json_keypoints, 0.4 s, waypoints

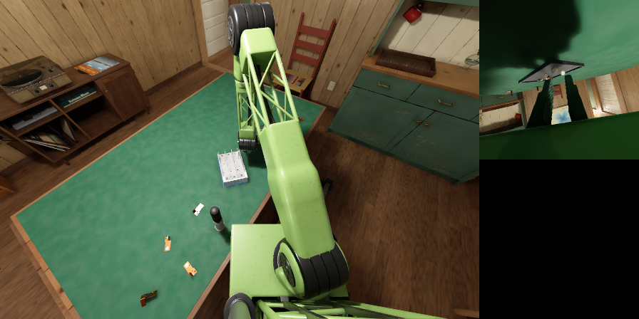R 779 105 33, 80 -18 -57, 22 97 0, 21. Base. Head 0 54. Camera 13 195 815, 59 0 -81, 0 -100 0
{"arm": {"points": [683.2, 127.2, 101.4, 774.3, 85.1, 32.5, 783.6, 125.5, 32.6]}, "base": [0.0, 0.0, 0.000], "head": [-0.001, 0.944]}

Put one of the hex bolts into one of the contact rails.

{"arm": {"points": [689.3, 123.1, 98.6, 780.8, 82.5, 29.8, 789.5, 120.0, 29.9]}, "base": [0.2, -0.1, 0.000]}
